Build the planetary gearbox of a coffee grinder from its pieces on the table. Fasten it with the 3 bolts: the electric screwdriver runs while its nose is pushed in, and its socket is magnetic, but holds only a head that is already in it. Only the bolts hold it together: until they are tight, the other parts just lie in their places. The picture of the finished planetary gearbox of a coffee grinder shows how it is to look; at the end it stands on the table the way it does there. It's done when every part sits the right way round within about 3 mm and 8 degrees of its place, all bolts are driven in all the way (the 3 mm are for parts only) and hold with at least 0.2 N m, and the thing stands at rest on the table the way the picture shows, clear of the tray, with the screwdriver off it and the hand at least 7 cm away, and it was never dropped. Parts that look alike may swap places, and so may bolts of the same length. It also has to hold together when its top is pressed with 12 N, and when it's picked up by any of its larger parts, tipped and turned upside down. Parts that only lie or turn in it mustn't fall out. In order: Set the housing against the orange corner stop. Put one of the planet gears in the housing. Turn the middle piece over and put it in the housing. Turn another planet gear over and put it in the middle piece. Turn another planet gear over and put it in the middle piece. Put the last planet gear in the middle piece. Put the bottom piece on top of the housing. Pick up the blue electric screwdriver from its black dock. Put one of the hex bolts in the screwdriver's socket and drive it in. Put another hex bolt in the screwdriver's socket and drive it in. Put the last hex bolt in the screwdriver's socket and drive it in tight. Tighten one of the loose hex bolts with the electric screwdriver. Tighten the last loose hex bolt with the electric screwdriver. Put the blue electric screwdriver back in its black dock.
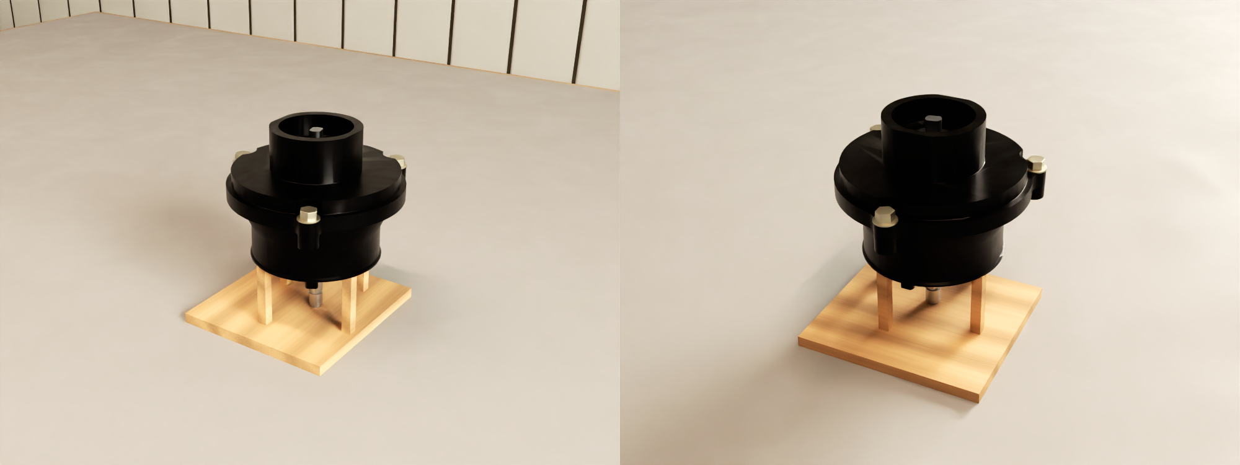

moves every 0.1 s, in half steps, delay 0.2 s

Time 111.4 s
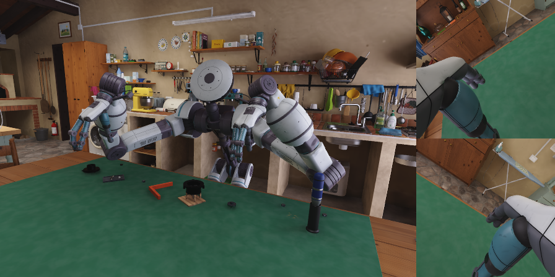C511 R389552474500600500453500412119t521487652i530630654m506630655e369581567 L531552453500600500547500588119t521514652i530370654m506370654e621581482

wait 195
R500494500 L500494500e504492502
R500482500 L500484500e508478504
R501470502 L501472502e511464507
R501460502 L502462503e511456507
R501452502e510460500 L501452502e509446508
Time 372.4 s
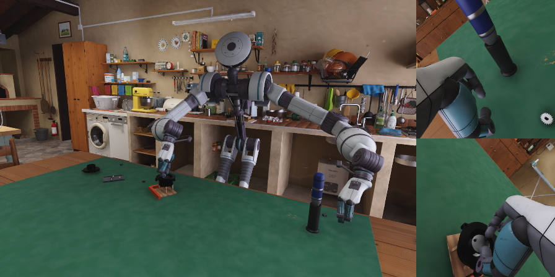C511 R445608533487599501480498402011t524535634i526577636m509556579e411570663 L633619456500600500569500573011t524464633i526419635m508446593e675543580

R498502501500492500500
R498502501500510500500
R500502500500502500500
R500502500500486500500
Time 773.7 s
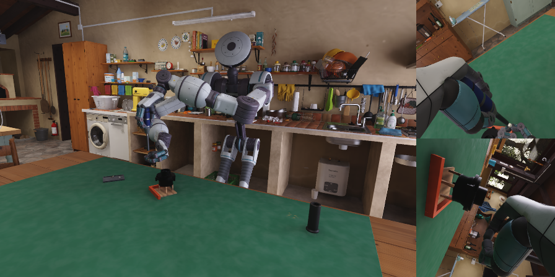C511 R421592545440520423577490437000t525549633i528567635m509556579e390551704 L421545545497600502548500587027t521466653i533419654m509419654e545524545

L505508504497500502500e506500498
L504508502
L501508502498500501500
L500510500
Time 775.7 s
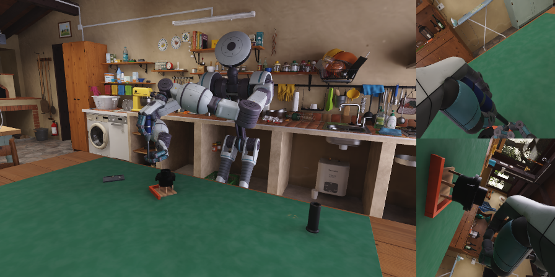C511 R422592544440520423577490437000t525549633i528567635m509556579e390551704 L422554545496600499548503587027t521466653i533419654m509419654e548529545

hold
Li498513496
hold
hold
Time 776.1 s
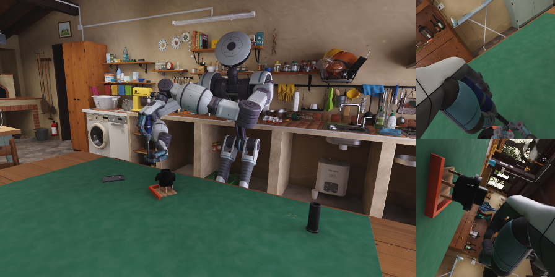C511 R421592544440520423577490437000t525549633i528567635m509556579e390551704 L422554545496600499548503587027t521467653i533420654m509419654e548529545

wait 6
L503500500500506500500
L503500500500520500500
L502502499500532500500
L501500502500538500500
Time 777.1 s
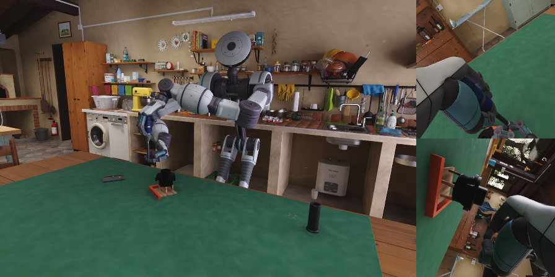C511 R421592545440520423577490437000t525549633i528567635m509556579e390551704 L422555545496600499550503587027t521467653i533420654m509419654e548529545

L500502503500538500500
L500502500501538502500
L499502498501538502500e527498492
L499502496502538499500
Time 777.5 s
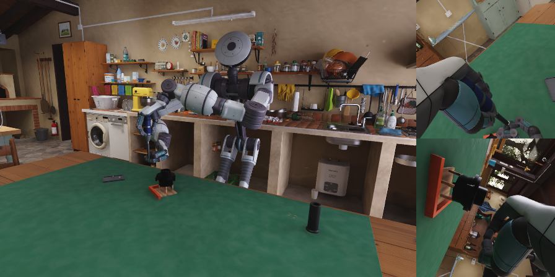C511 R422592544440520423577490437000t526549633i528567635m509556579e390551704 L422555546496600499573503569027t521467653i533420654m509419654e554529543

L500500497502538499500
L506502501501538502500
L504500502501538502500
L501498502501538502500
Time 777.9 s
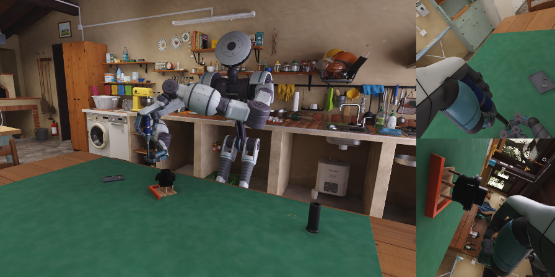C511 R421592544440520423577490437000t526549633i528567635m509556579e390551704 L422555545496600501589503546027t521467653i533420654m509419654e558529542

Rt499504499 L498500501501538502500e505494496
L497502500500538500500
L498500497502538499500
Rt499504498 L499498498502538499500
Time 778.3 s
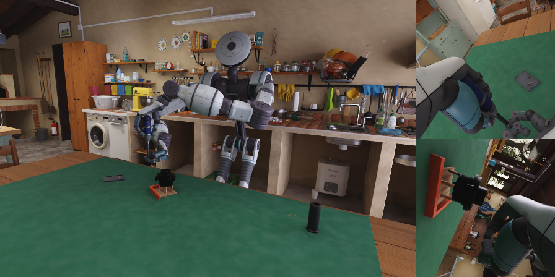C511 R422592544440520423577490437000t526549633i528567635m509556579e390551704 L422555546496600502597504523027t521467653i533420654m509419654e561529541

L501500502500530500500
L503500500501516502500
R501498502
hold
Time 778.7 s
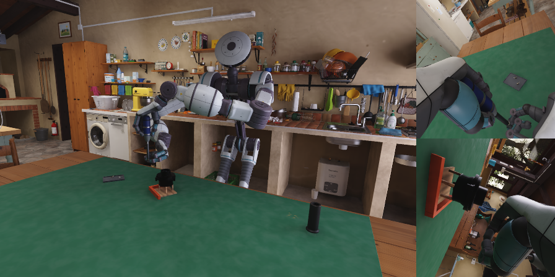C511 R421592544440520423577490437000t526549633i528567635m509556579e390551704 L422555545497600503600503496027t521467653i533420654m509419654e560529541

hold
Ri501494496
hold
hold
hold
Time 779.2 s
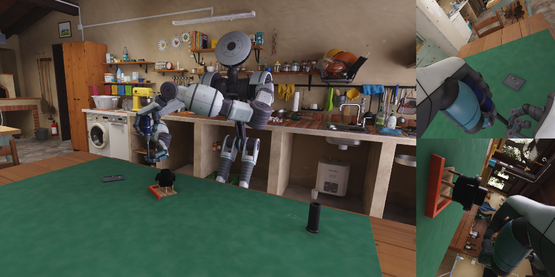C511 R422592545440520423577490437000t526549633i528567635m509556579e390551704 L422555545496600503600504495027t521467653i533420654m509419654e560529541

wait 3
L501498502500492500500t503472491
L501498502499478498500
L501498502499468498500
L501496502500464500500
